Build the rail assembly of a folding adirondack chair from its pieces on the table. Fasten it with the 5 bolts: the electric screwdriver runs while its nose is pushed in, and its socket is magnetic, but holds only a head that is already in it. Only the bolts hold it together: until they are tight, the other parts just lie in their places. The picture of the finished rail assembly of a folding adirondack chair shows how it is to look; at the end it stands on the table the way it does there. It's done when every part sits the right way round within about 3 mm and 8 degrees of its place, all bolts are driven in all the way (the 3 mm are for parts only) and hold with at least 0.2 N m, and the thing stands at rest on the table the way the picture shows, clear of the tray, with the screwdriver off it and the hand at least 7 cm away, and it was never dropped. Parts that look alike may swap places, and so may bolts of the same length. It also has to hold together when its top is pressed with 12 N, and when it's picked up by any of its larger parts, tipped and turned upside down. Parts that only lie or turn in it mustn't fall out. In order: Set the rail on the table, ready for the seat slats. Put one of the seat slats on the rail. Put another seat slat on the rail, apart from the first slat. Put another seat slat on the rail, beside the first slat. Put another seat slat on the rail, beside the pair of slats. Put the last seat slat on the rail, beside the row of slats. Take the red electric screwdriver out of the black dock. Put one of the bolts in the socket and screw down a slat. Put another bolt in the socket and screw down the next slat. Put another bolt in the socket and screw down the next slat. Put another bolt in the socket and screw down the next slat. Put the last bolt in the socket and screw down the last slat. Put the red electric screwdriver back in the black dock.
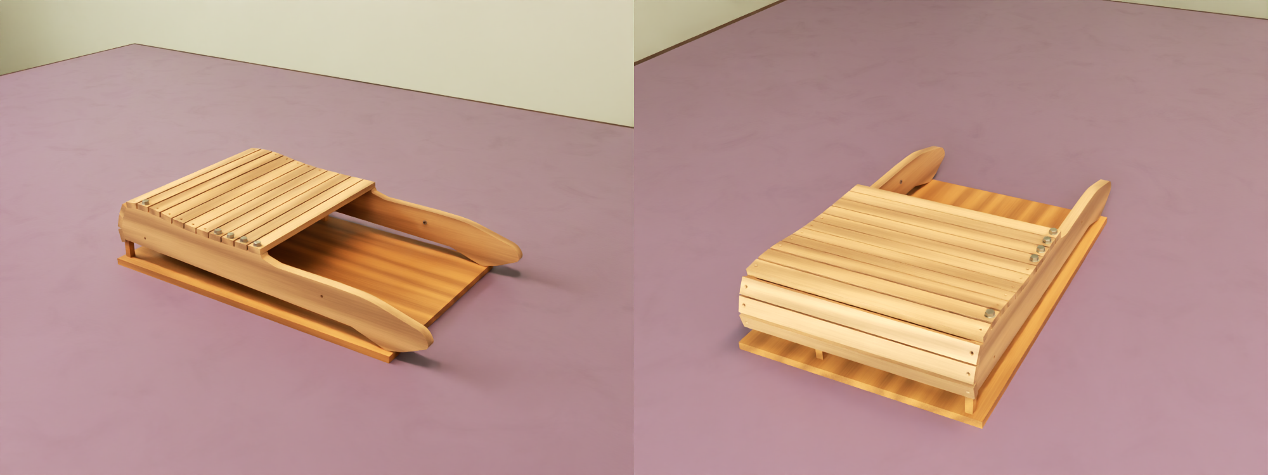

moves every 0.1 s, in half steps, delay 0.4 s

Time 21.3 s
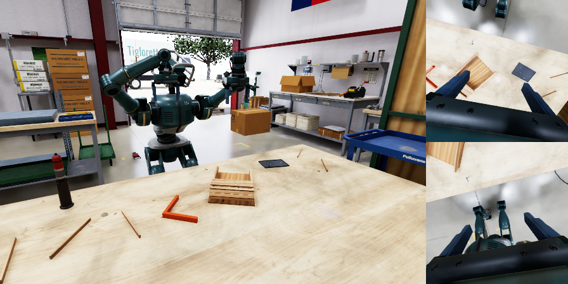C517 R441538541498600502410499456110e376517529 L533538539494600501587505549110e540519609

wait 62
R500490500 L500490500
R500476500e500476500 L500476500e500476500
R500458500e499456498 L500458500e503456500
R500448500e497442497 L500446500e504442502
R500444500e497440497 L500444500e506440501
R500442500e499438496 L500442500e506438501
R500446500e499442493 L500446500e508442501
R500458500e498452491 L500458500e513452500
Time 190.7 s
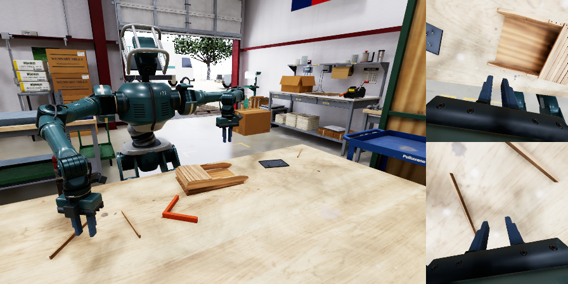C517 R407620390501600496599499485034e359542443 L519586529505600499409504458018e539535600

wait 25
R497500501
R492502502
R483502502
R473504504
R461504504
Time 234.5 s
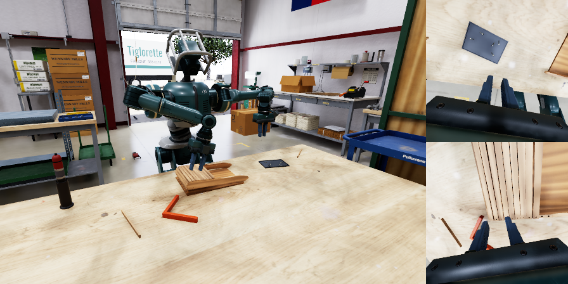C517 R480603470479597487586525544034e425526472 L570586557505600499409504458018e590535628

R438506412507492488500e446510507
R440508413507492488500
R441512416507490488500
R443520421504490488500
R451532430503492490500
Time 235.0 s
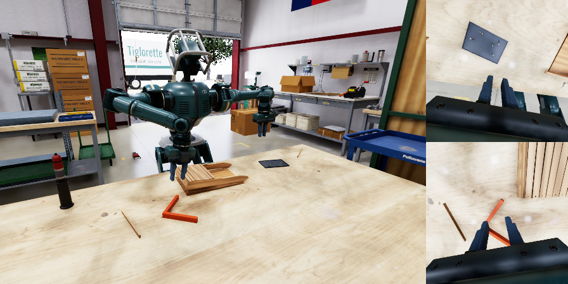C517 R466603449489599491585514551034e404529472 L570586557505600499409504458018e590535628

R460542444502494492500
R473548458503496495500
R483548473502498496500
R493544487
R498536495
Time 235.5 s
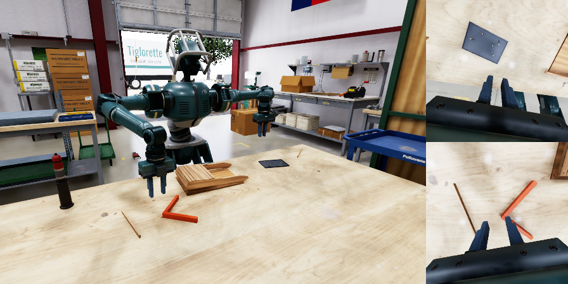C517 R450609427500600497581502559034e396534473 L570586557505600499409504458018e590535628

R501526498
R500516500
hold
hold
hold
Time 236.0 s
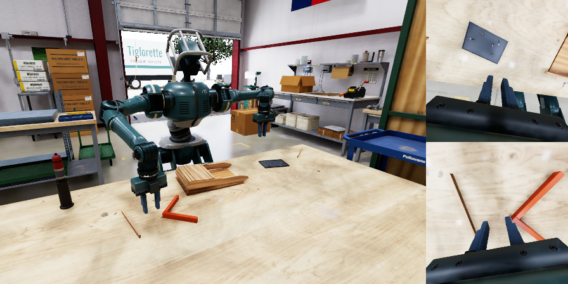C517 R446620422503600498580499560034e398541473 L570586557505600499409504458018e590535628

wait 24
R496502495
R489502492
R479504484
R471504478
R464506474
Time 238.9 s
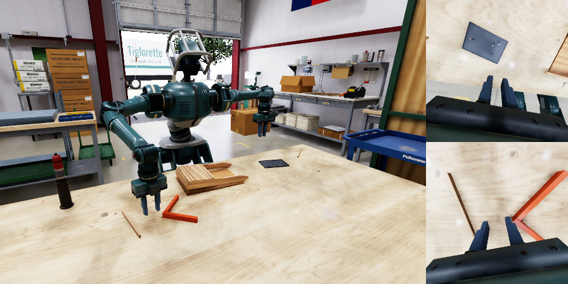C517 R446621422502600498580499560034e399542472 L570586557505600499409504458018e590535628

R462508473
R466512475
R474514477498498499500
R484516484
R490516493
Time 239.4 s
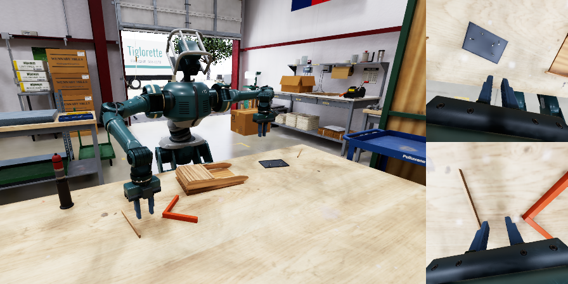C517 R440622417503600498580499560034e398543473 L570586557505600499409504458018e590535628

R497512496
R499508497
hold
hold
R499500502500502500497
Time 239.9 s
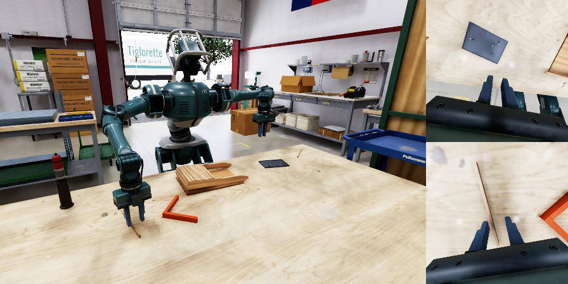C517 R434626413503600498580499560034e399546473 L570586557505600499409504458018e590535628

hold
R498500499500500500500
R500500500500498500497
R500500500
R500500500500500500497
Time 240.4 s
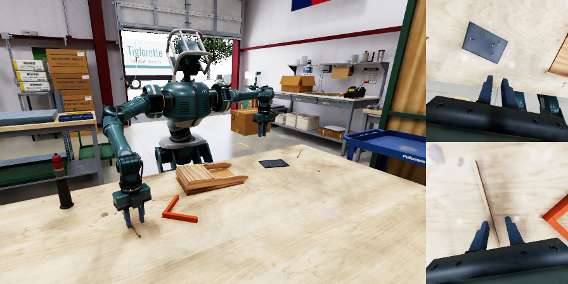C517 R434627412503600498580499560034e400547473 L570586557505600499409504458018e590535628

hold
R500500500500500500497
hold
R500500500500500500497
hold
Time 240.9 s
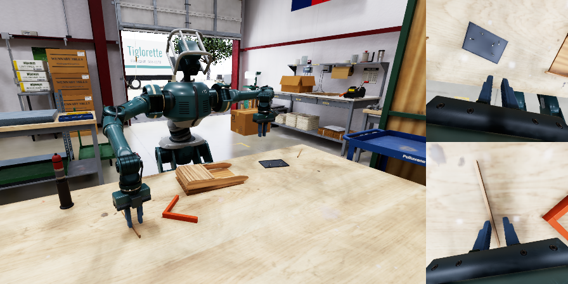C517 R434627412503600497580499560025e399547473 L570586557505600499409504458018e590535628

R500500500500500500497
hold
R500500500500500500497
hold
R500500500500500500497
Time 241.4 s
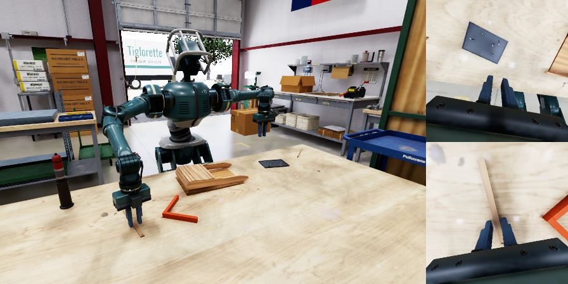C517 R434627412503600497580499560016e399547473 L570586557505600499409504458018e590535628

hold
hold
hold
hold
hold
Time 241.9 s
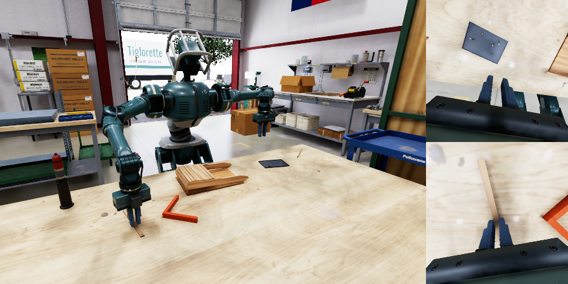C517 R434627412503600497580499560010e399547473 L570586557505600499409504458018e590535628

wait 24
R500500500500500500512
hold
hold
hold
hold
hold
hold
hold
hold
R500502500
hold
R500506500
R500510500
R500510500
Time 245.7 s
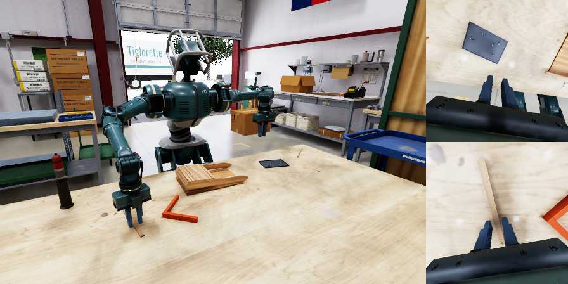C517 R434627412503600497580499560022e399547473 L570586557505600499409504458018e590535628

R500508500
R500508500
R500508500
R500500500
hold
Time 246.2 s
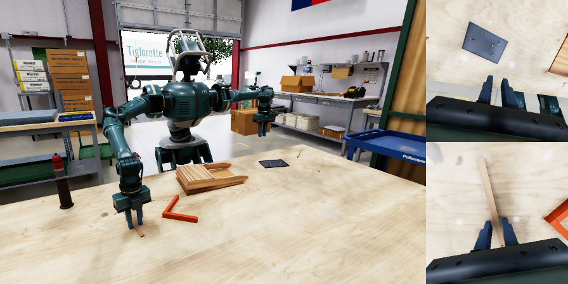C517 R434629412503600498580499560022e400548473 L570586557505600499409504458018e590535628

hold
hold
hold
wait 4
R501498498
hold
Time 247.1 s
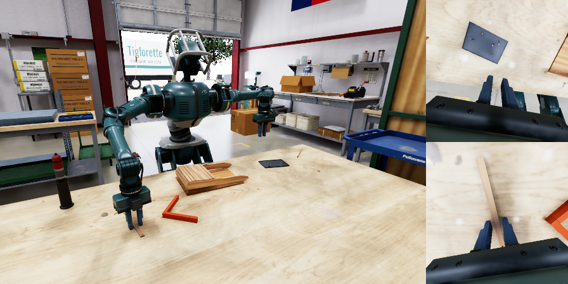C517 R434629412503600497580499560022e400548473 L570586557505600499409504458018e590535628

hold
R500500500502500501497
hold
R502500501500500500497
hold
R500500500500500500497
hold
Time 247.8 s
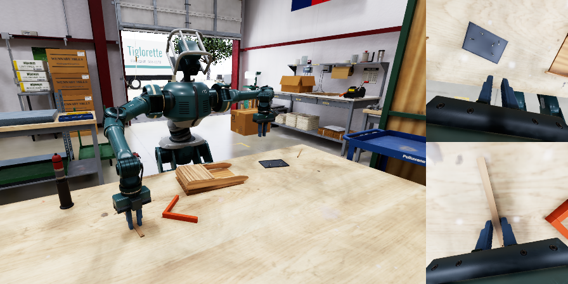C517 R434629412503600498580499560019e401548473 L570586557505600499409504458018e590535628

R500500500500500500497
hold
R500500500500500500497
R500500500
hold
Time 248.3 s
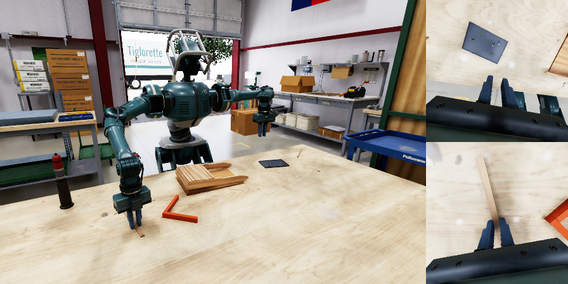C517 R434629412503600498580499560012e401548472 L570586557505600499409504458018e590535628

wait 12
R500494500
R500486500
R500472500
R500458500
R500444500
R503436504
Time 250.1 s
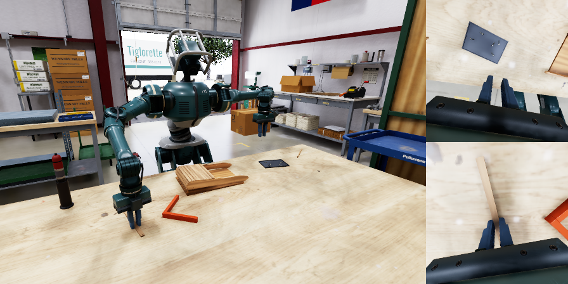C517 R434629412503600498580499560011e401548472 L570586557505600499409504458018e590535628

R509432512499502502500
R517434523498504504500
R527444538499504506500
R539454550499504506500
R550466563496506507500
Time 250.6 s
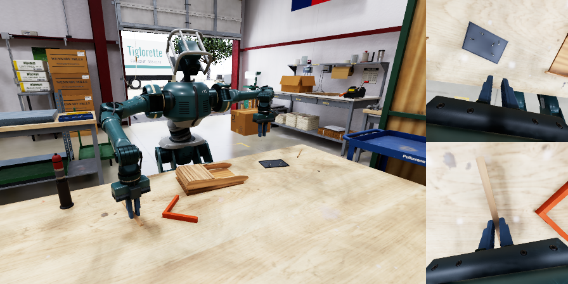C517 R434617412503600498580499560011e397542473 L570586557505600499409504458018e590535628

R559474573495506509500
R563482577497506510500
R564486580497508510500e525476495
R564492583497508510500
R564494583494508511500
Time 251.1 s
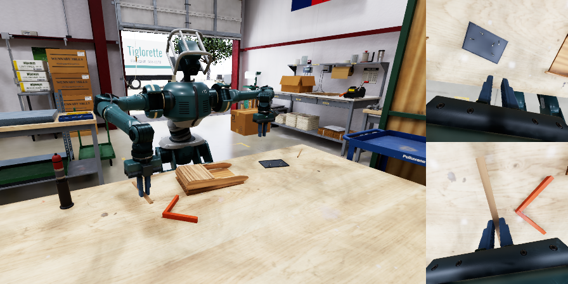C517 R443603423498600495582504557011e393534474 L570586557505600499409504458018e590535628

R567496582494508511500
R566496579495508509500
R566498579495508509500
R564500580495508509500
R564502583494506511500
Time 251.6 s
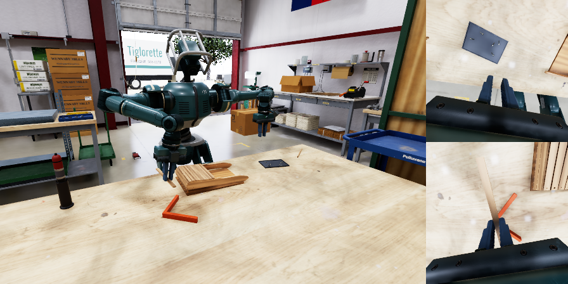C517 R459600444488599491585515551011e399529473 L570586557505600499409504458018e590536628

R564504583494506511500e587490504
R565506581495508509500
R565508581495508509500
R561514576495506509500
R557520572493506508500
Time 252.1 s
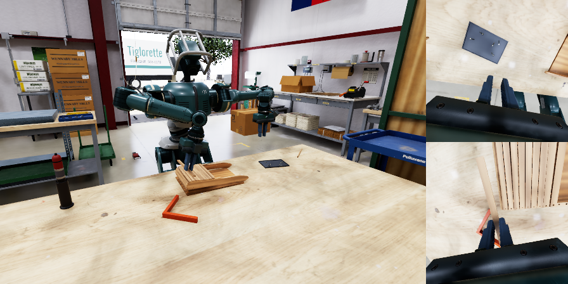C517 R477600465479597486586525544011e417527472 L570586557505600499409504458018e590536628

R546528559494506506500
R537534545495504504500
R523536528
R514534517
R506526506500500500500
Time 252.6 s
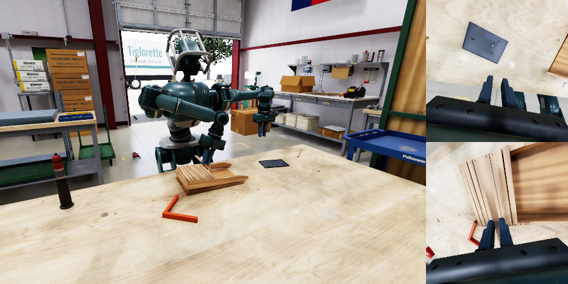C517 R493603486470594483586534537011e441528476 L570586557505600499409504458018e590535628

R504516502
R500508500
hold
hold
hold
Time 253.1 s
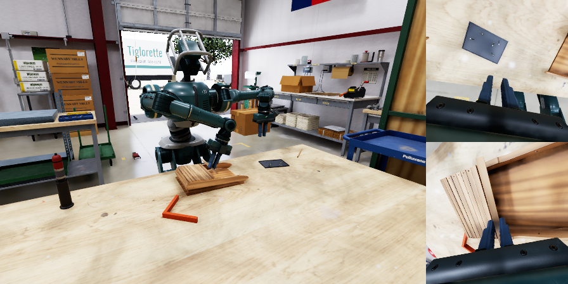C517 R499611493468593481586537535011e451533479 L570586557505600499409504458018e590535628

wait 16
R500504500
R500512500
R501516498
R501510498
hold
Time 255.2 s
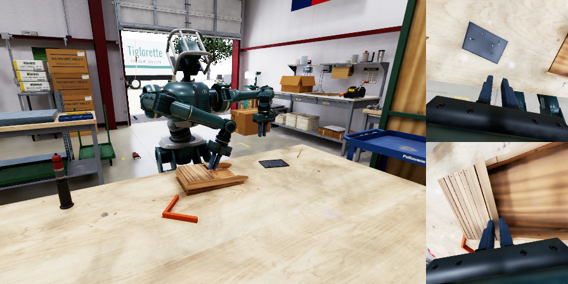C517 R499612493468593481586537535011e451534479 L570586557505600499409504458018e590535628

hold
hold
R500500500
hold
hold
hold
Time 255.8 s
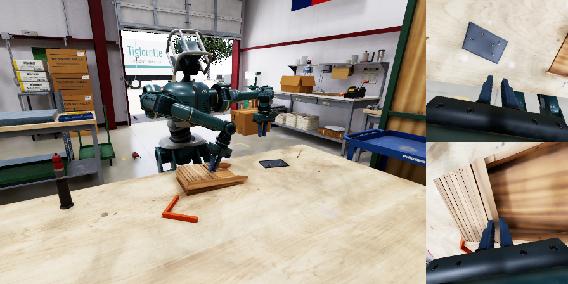C517 R499615493468593481586537535011e451535479 L570586557505600499409504458018e590535628

hold
R500502500
R500504500
R500506500
R500506500
R500506500
R500504500
R500504500
R500500500
hold
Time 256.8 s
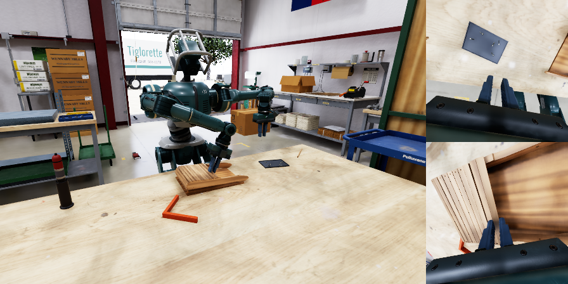C517 R499616492468593481586537535011e451536479 L570586557505600499409504458018e590535628

hold
hold
hold
hold
hold
R500500500500500500507
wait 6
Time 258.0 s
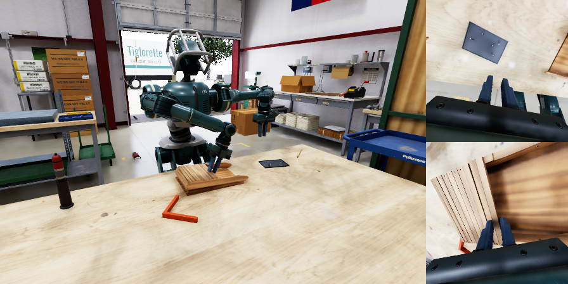C517 R499616492468593482586537535018e451536479 L570586557505600499409504458018e590535628

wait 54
E512500
E538501
E572502
E601503
E617503
E615503
E594502
E560501
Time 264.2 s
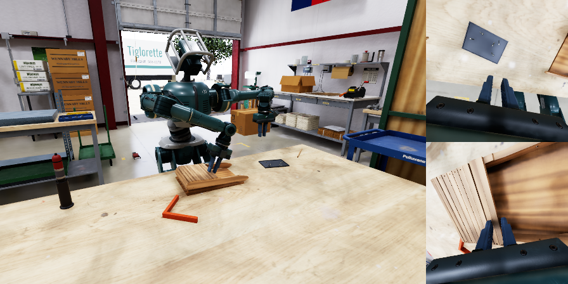C517 R499616492468593481586537535018e451536479 L570586557505600499409504458018e590535628

hold
hold
hold
hold
hold
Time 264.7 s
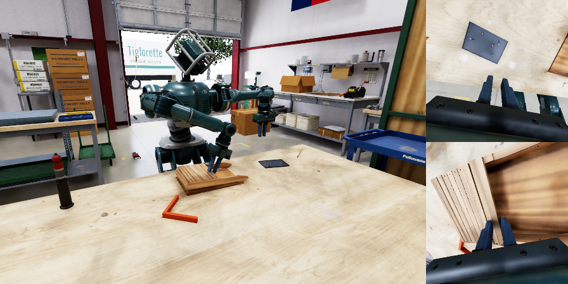C517 R499616492468593481586537535018e451536479 L570586557505600499409504458018e590535628

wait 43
R500498500 L503500503500502500516
R500490500 L509504507500504500500
R498482501 L521508515500510500500
R490472497 L534512527500516500500
R479466495501500497500 L547516537500522500500
R463462493502500495500 L560520547500530500500
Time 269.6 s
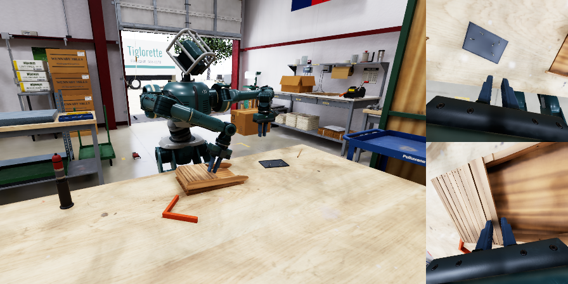C517 R499616492468593482586537535018e451536479 L571586557505600499409504459024e590536628

R446462489503500492500 L569524554500534500500
R430466487504500490500 L575526559500536500500
R418472483506500489500 L577528560499538498500
R409478482506500489500 L580528561499540498500e469528540
R406480481506500489500 L580526561501540497500
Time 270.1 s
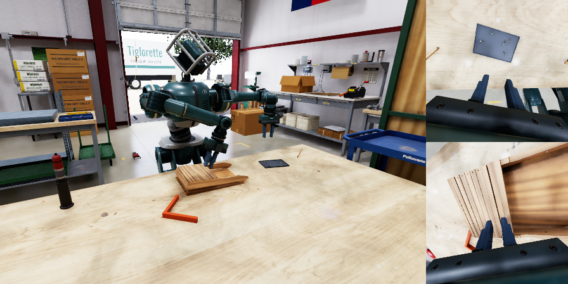C517 R493607491470594482587534535018e445531477 L583591566504600497403503477034e586541638

R406480481506500489500 L580522561502540499500
R406480481506500489500 L578522562502538499500
R405480484506500487500 L577524558499538498500e488510513
R405480484506500487500e364506541 L571530554499536498500
R405478484506500489500 L561538545500530500500
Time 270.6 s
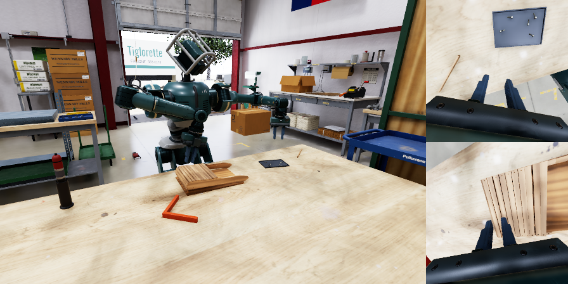C517 R471601487481597487590523537018e417526472 L604598582504600496401504511034e578548650

R407476483506500489500 L548546535500524500500
R410478484506500489500 L533552523501516497500
R417478486506500489500 L519550516501510497500
R430482487505500491500 L509544507e502504495
R446486489504500494500 L503536503
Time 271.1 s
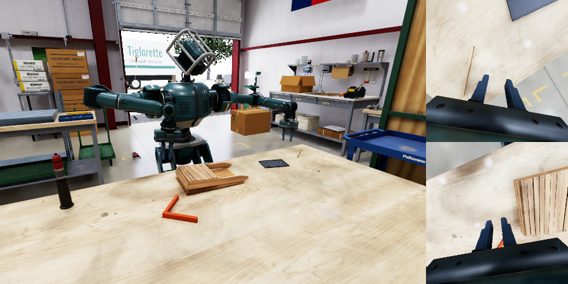C517 R446595483493599492592510538018e381527480 L623606596502600494409504540034e575549653

R462492491503500497500 L502524499
R476496494501500497500 L500514500500500500500
R490498496
R497498499
hold
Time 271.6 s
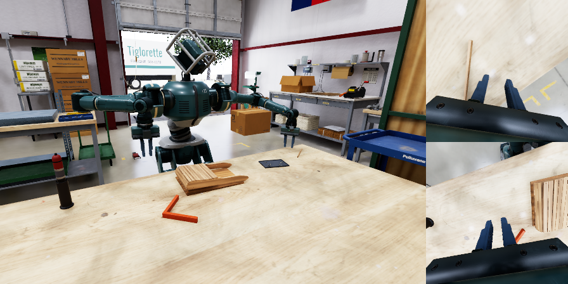C517 R428590479502600497592500538018e357534498 L627617599502600495411504546034e576549652

L498500501
hold
hold
hold
hold
hold
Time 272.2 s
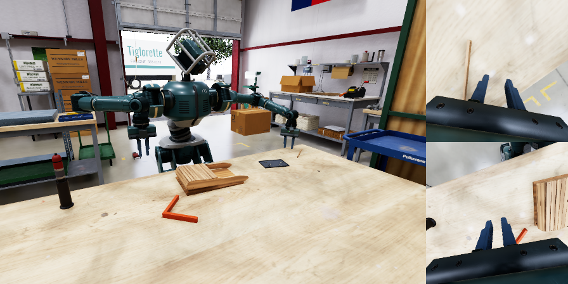C517 R426590479502600497592499538018e355536501 L626618599502600495411505546034e576549651

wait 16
L502500499
L507500497
L513502495
L522504489
L528504484
L537504479
L541504477
L544504476
L542506477
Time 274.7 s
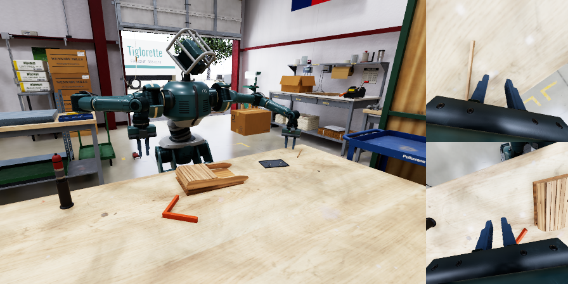C517 R426590479502600497592499538018e355536501 L629619597502600495411504546034e578547649

L537510479
L528514484e518496463
L520514490
L511514496
L505510496
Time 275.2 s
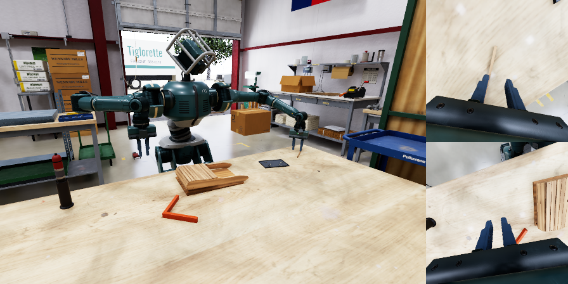C517 R426590479502600497592499538018e355536501 L640620592502600495411504546034e586542638

L501510497
hold
hold
L501500502500500500497
hold
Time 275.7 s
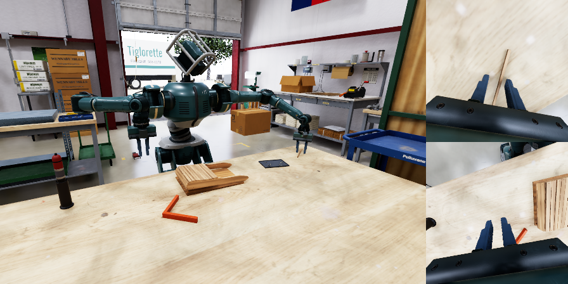C517 R426589479502600497592499538018e355537501 L644623589502600495411505546034e589541631

L500500500500500500497
hold
L500500500500500500497
hold
L500500500500500500497
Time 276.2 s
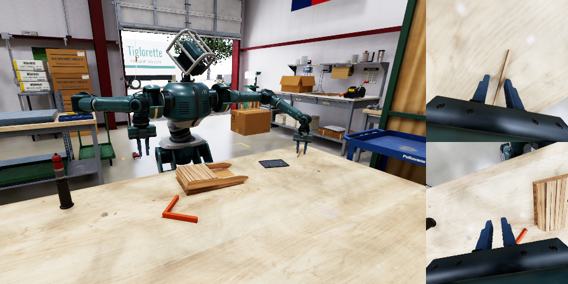C517 R426590479502600497592499538018e355537501 L644624589502600495411505546031e589541630

hold
L498500501500500500497
hold
L500500500500500500497
hold
